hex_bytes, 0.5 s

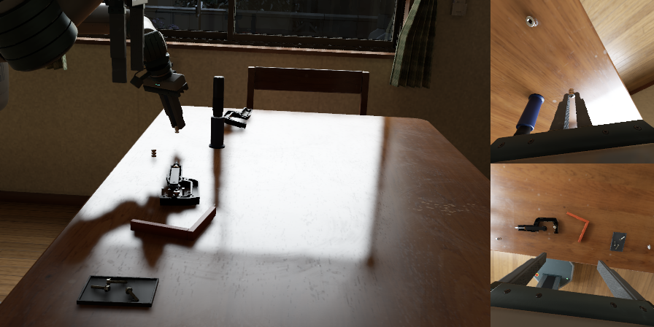R -210 182 1078, 0 100 0, -5 0 -100, 128. L -182 434 1663, 24 91 34, -83 1 56, 14. Base. Camera 490, 1 31 95, 100 -4 0

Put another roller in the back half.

8008008008008008000007FF7FF7F9800800800FFF800800800
